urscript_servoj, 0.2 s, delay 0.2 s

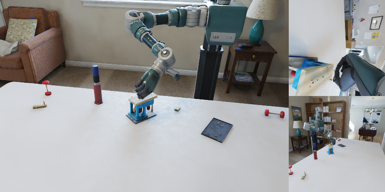R joints 89 66 -108 109 27 -75 40, 558 -394 127, 2 -70 -71, 100 7 -4, 0, tips 17 41 106, 19 51 107, 6 44 71, -10 41 63, -21 40 57. Torso joints 650. Base. Camera 1442 -235 662, -85 -12 -51, -15 99 1
servoj([1.5481, 1.1542, -1.8771, 1.8981, 0.4755, -1.3069, 0.7000])
rq_move(255)
set_thumb([0.017, 0.041, 0.106])
set_index([0.019, 0.051, 0.107])
set_middle([0.006, 0.044, 0.071])
set_ring([-0.010, 0.041, 0.063])
set_little([-0.021, 0.040, 0.057])
set_torso([0.650])
set_base([0.000, 0.000, 0.0000])

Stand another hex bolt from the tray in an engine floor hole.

servoj([1.4742, 1.0037, -1.9619, 1.8441, 0.1933, -1.5390, 0.7222])
set_thumb([0.017, 0.042, 0.106])
set_index([0.019, 0.050, 0.107])
set_middle([0.006, 0.044, 0.070])
set_ring([-0.010, 0.041, 0.062])
set_torso([0.656])
